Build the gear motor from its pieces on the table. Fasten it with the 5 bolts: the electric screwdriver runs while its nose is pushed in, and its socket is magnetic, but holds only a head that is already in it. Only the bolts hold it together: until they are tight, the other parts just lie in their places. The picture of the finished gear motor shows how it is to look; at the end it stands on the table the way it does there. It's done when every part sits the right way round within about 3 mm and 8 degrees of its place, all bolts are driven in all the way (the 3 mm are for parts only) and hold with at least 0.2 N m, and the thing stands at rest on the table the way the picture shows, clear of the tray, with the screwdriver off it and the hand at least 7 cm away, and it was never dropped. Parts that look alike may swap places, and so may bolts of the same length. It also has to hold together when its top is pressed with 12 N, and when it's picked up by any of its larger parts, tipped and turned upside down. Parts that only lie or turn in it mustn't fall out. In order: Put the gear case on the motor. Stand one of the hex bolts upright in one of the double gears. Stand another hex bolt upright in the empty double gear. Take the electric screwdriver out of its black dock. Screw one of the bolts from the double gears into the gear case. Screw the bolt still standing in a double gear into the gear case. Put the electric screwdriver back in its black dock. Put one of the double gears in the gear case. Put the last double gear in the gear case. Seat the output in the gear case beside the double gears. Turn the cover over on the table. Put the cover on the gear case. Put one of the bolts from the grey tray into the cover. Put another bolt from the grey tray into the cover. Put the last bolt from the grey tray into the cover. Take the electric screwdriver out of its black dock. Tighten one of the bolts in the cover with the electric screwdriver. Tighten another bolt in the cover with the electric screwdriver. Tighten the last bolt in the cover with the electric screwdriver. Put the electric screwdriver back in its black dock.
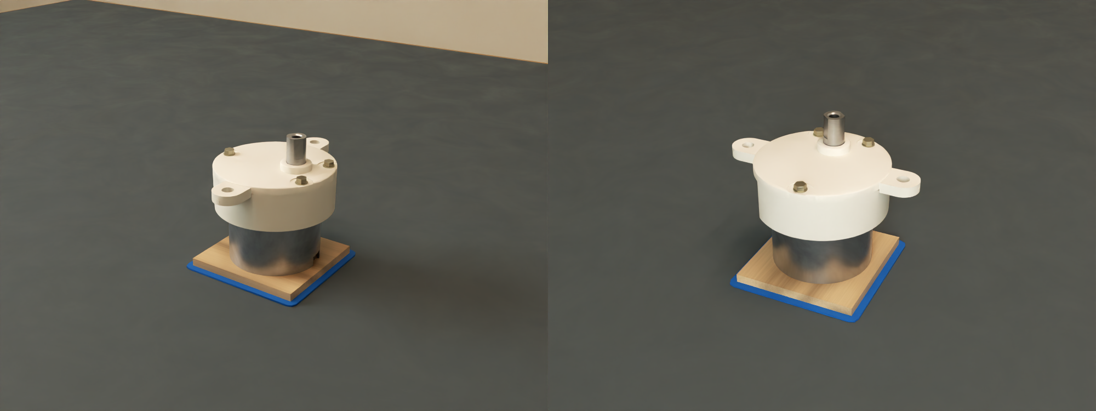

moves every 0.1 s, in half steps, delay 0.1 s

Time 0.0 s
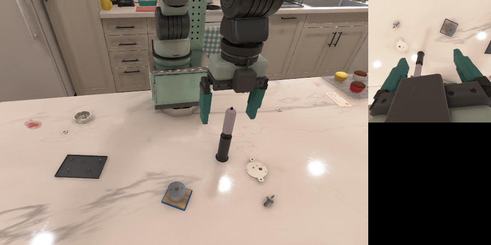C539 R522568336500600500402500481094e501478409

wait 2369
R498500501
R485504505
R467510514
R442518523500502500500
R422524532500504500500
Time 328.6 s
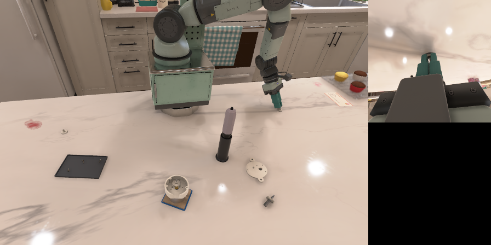C539 R615645457538585464570499571006e572522449

R500502500
R500502500
hold
hold
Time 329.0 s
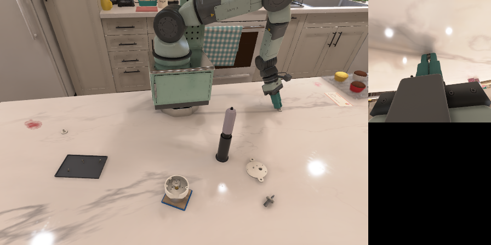C539 R615645458538585464570499571006e572522449

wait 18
R500502500
R500504500
hold
R500502500500498500515
R500502500500498500507
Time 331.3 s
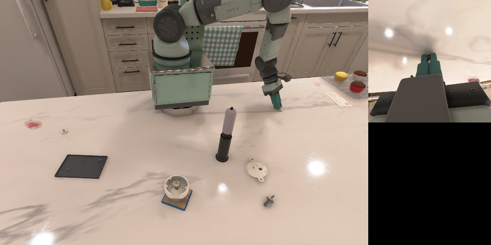C539 R615646458538585464570499571006e572523449

R498502501500500500500
hold
hold
hold
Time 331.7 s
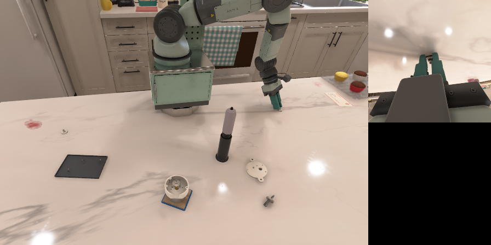C539 R615646458539585464570499572013e572523449

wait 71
R500498500
R500484500
R499464498500500500540
R490442489503494501540
R475428477506486504540
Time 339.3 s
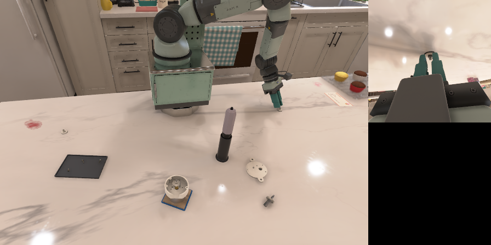C539 R615641457539585464569499572014e569516447

R462426465509476507534
R450434456510468511500
R443442448509464512500
R437444444508462510500
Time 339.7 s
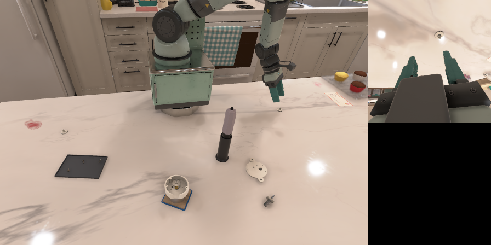C539 R606625449539589478554497584055e555497436

R437450444508464510500
R433450439506462511500
R432452435504462511500
R432456435502462510500
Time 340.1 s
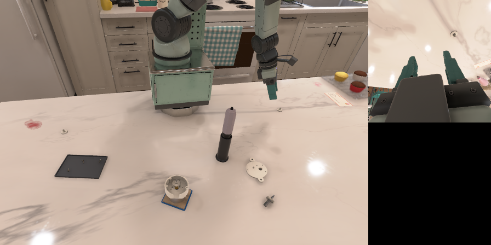C539 R592614437537593493529496596055e537484428

R431456431500462511500
R431456431500462511500
R430458430498462511500
R433462431498464511500
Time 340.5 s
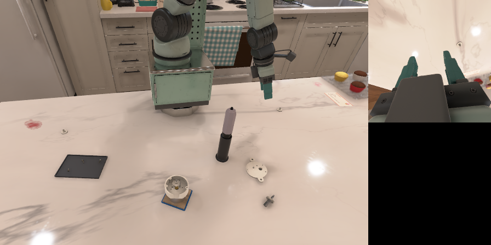C539 R579605424532595502504497600055e525476429

R432464429496464512500
R429464428494464513500
R431464427492462513500
R431464427492462513500
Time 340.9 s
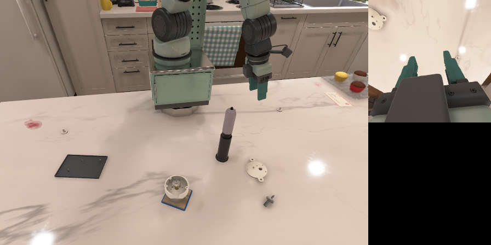C539 R564597409523597506477499597055e516471432

R434466428491464516500
R436470429491466516500e477494495
R438472427489466517500
R438474429489468517500
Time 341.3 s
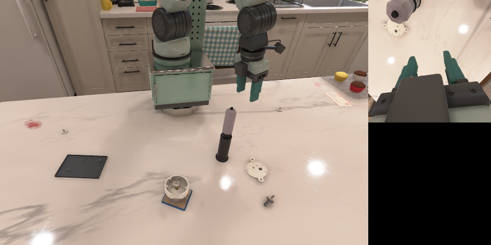C539 R549590394511599505452501588055e510469432

R446480439492478513500
R453488447495486508500
R471504468498492505500
R488520485
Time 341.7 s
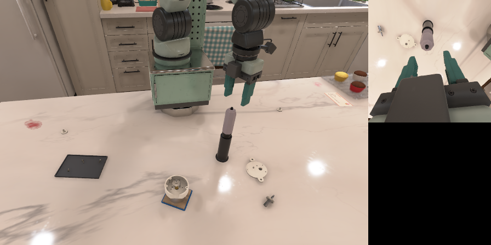C539 R537585381501600500437500577055e507469430

R498520494
hold
hold
hold
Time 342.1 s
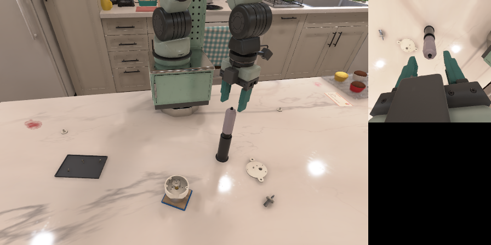C539 R536588379500600500436500577055e508470427

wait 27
R500512500
R500528500
R501550502
R500564500
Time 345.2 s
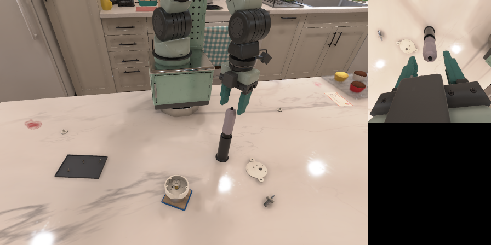C539 R536592378500600500436500577055e509471425

R500562500
R500548500
R500532500
R500524500
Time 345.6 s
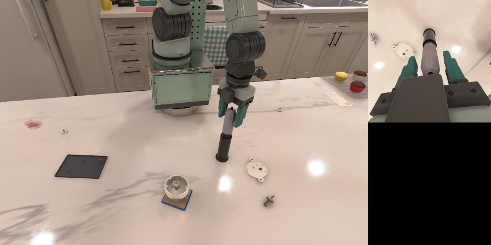C539 R536605379500600500436500577055e515477417

R500516500
R500512500
hold
R500502500
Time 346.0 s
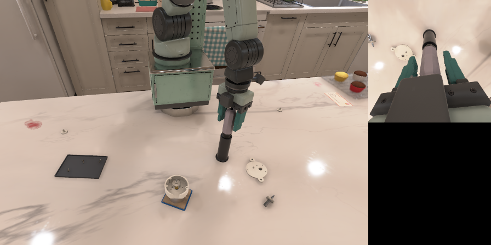C539 R536608379500600500436500577055e516479415

R500500500500500500460
hold
hold
hold
hold
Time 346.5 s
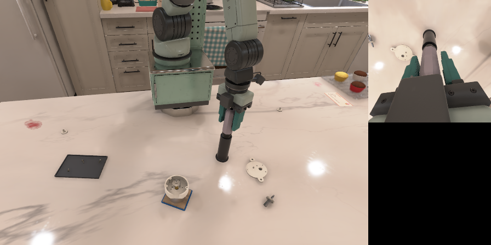C539 R536608379500600500436500577039e516479415

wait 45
R500498500
R500480500
R500458500
R498426501
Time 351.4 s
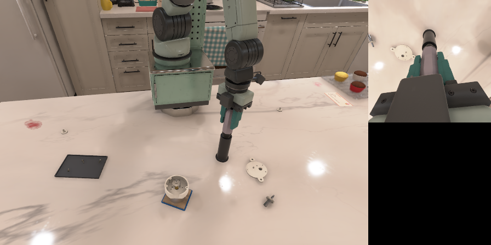C539 R536605379500600500436500577032e514477418

R498404501
R500400500
R503410501
R508432504498500501500
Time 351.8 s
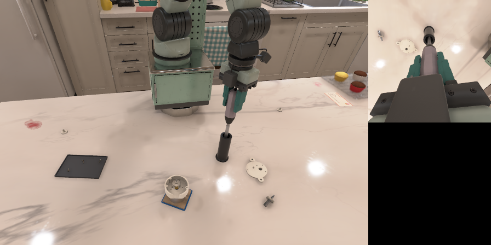C539 R535586379500600500436500577032e507469430

R518448508495498504500
R537466519489492510500
R553478528483486517500
R562488535478482521500
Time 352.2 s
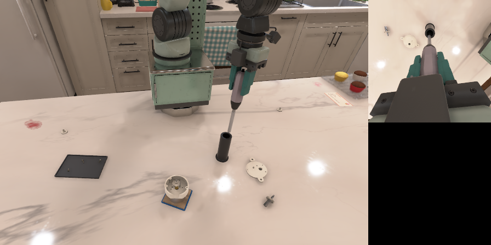C539 R540577381496600496434501575032e506467436

R565494540476480521500
R561502544477480523500
R557506547477482525500
R554508549477484525500
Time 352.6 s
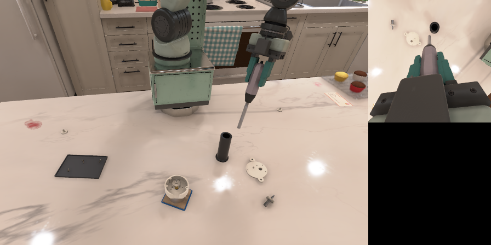C539 R554576390480595475423500563032e517468443

R550510550477484525500
R545514554477484525500
R543518555476484528500
R539522554476484528500
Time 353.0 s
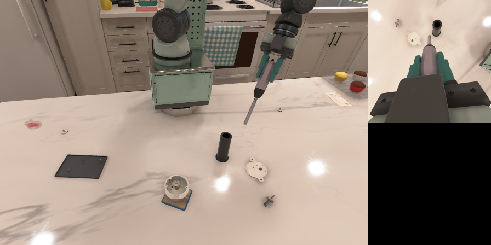C539 R565579402466583456416495554032e532474449

R533526552478486527500
R527530546480488526500e573550527
R521534535481490524500
R513536525487494517500
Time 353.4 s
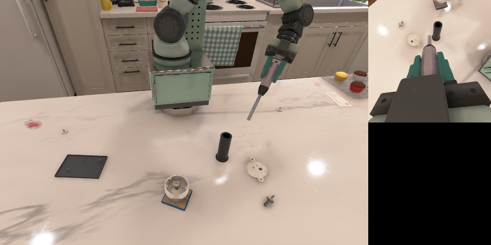C539 R571585412456567440413485547032e547484455

R507532514495498508500
R502520506
R501506502
hold
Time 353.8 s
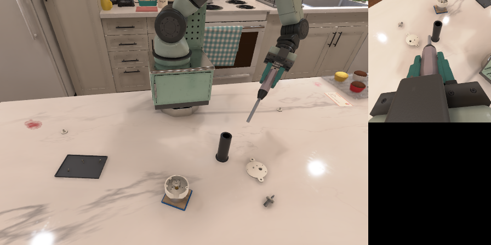C539 R573590414454562436413482546032e552489456

R500498500498500501500
hold
hold
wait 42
R503494501
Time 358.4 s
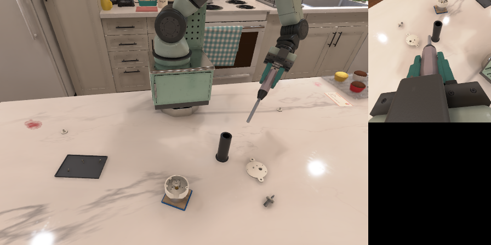C539 R573590414454561436413482546032e552489456

R506480506502500499500
R514470516508498497500
R529470528514498493500
R544480539523496487500
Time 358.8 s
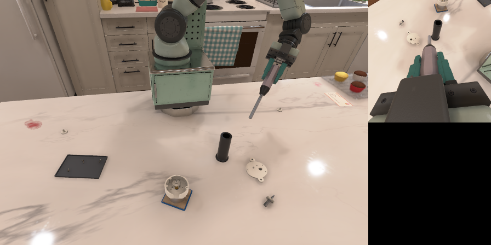C539 R576586418456566439412482544032e548485456

R554490551529494485500
R561498557530494483500
R561504559530494483500
R562508561532494482500
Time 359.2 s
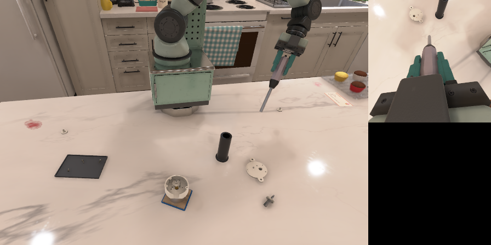C539 R587585428466581452409484537032e546483455

R561512559532494482500
R563514558533494480500
R563518558531494480500
R561522559531492480500
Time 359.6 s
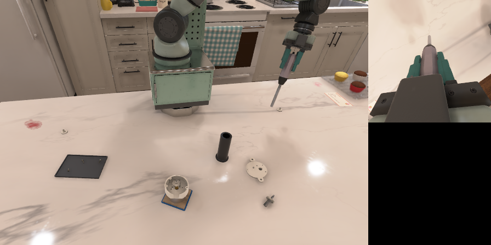C539 R602588442482595475405490529032e547484452

R561528557531492480500
R556532550529494481500
R545538541524494483500
R530540532519496487500
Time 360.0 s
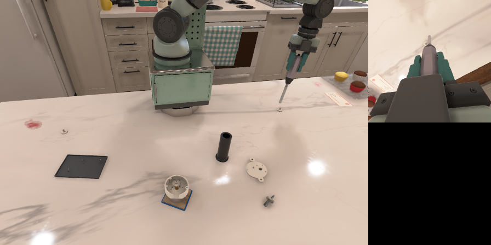C539 R613594452495600493403497523032e550487448

R517538517510498492500
R506530506
R500516500
R500504500e500504489
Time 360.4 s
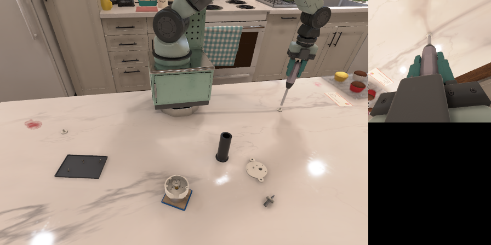C539 R616602455500600499402500522032e554492446

R500498500502500499500
hold
hold
hold
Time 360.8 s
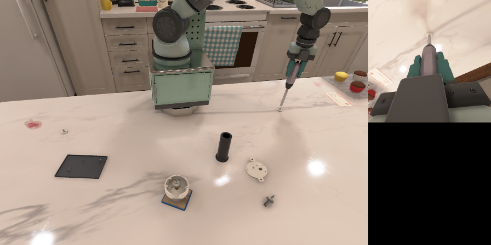C539 R616602455500600500402500522032e553492444

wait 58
R501504504
R504512505
R504514505
R501508502
R501504502
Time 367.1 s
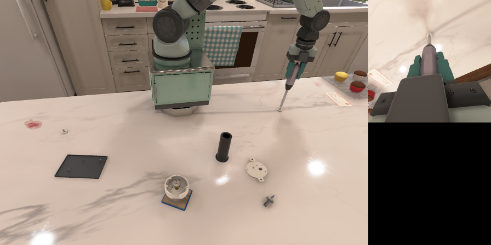C539 R617604456500600500402500522032e555494445

R500502500
R500502500
R500502500
R500504500
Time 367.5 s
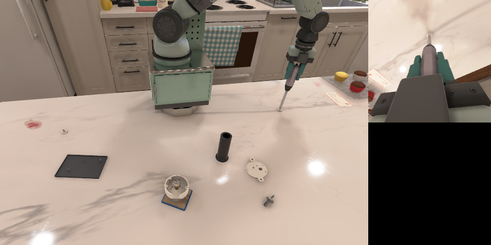C539 R617605456500600500402500522032e555494445

R500504500
R500502500
R500502500
hold
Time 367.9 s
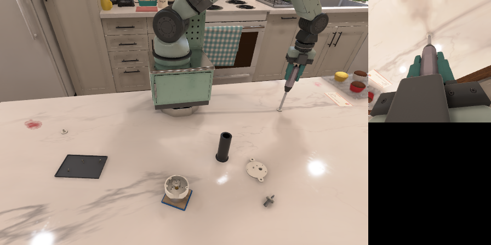C539 R617606456500600500402500522032e556495445

hold
hold
hold
hold
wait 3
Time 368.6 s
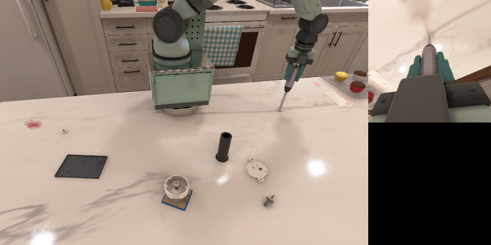C539 R617606456500600500402500522032e556495445

hold
hold
hold
hold
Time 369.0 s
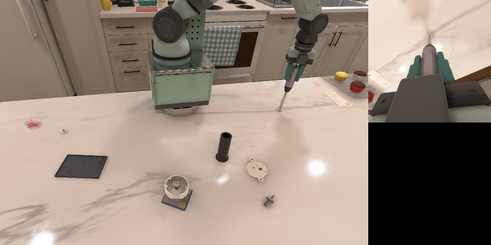C539 R617606456500600500402500522032e556495445

hold
hold
hold
hold
hold
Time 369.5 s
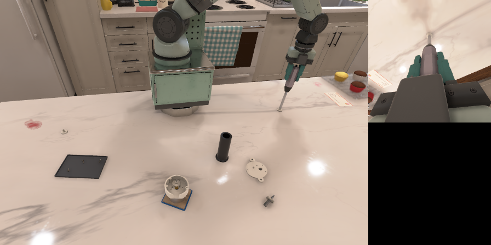C539 R617606456500600500402500522032e556495445

hold
hold
hold
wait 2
R500494500
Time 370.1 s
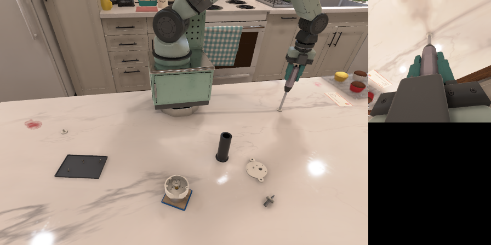C539 R617606456500600500402500522032e556495445

R500482500
R497468492
R493458479
R483456457500502500500
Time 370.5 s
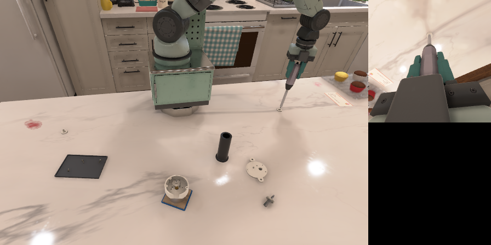C539 R616602455500600500402500522032e554493445

R471456432500508500500
R461462414500512500500
R455466404500514500500
R452472402500514500500
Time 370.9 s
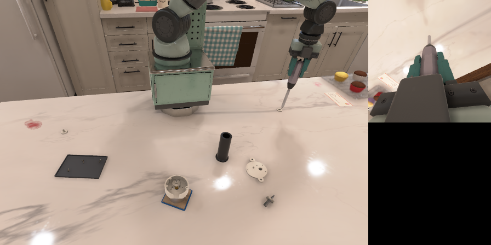C539 R609594440500600500404500528032e546486439

R451476405500514500500
R448480408498514501500
R443482406498514501500
R440484409501514502500
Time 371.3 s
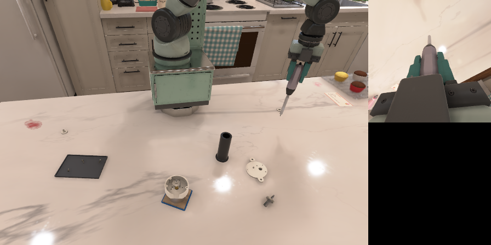C539 R598589419500600500407500538032e536481432

R438484412501514502500
R437486412500514500500
R432484412500516500500
R429486415500516500500
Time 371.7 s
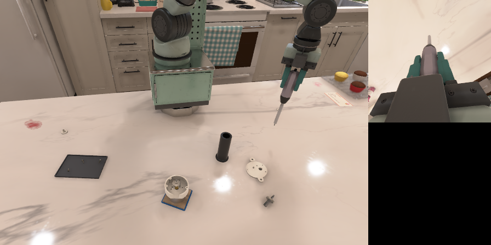C539 R585586400500600500412500548032e527478427

R426488418498514501500
R424490419498514501500
R421490422500514500500e457496475
R417490424500514500500
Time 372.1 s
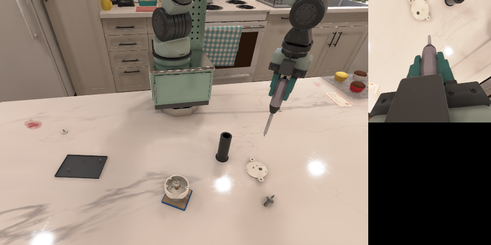C539 R569584382500600500418500557032e518476422

R417492430500514500500
R414494433501514502500
R412494434500514500500
R411494436498514501500
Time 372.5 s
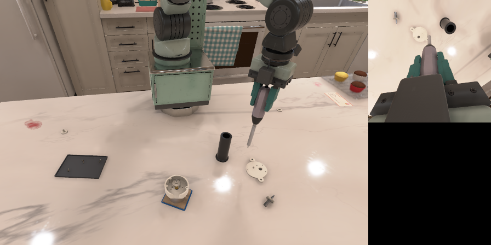C539 R548583366500600500425500566032e507475417

R407494438498516501500
R404496441500516500500
R406498445500514500500
R403500448501514502500
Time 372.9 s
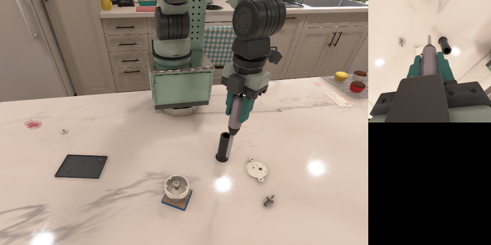C539 R530582354500600500432500573032e501475414

R401498450500514500500
R398500454500514500500
R397504456498514501500e456512478
R405510462498512501500
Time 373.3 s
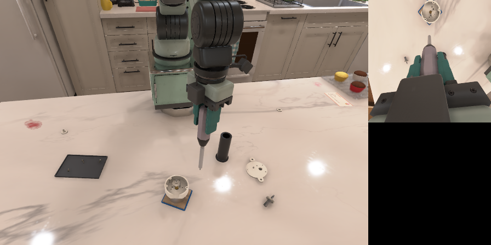C539 R509582344500600500440500580032e494477410

R413512465500510500500
R431518474
R455526487
R479532495
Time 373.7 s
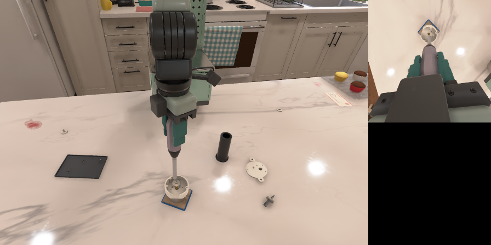C539 R492586337500600500445500584032e486480405

R493532498
R500526500500502500500
R500512500
R500502500
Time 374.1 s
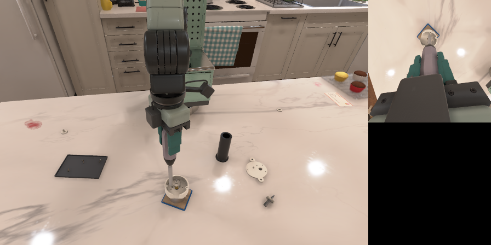C539 R490593337500600500446500584032e485483401

hold
hold
hold
hold
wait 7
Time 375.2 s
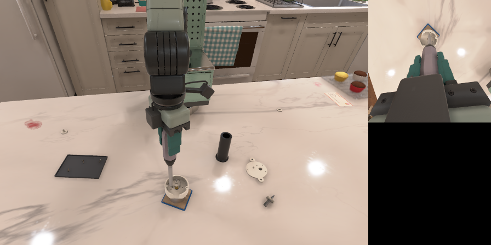C539 R490593337500600500446500584032e485483401

hold
hold
hold
hold
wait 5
